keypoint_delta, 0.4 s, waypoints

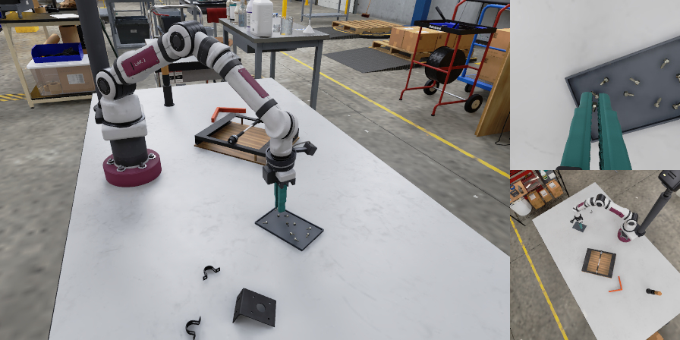R 72 534 706, 5 99 15, 38 12 -92, 6. Camera 575, 1 52 86, 100 -1 0

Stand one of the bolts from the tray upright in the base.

R487492550523466572530473588
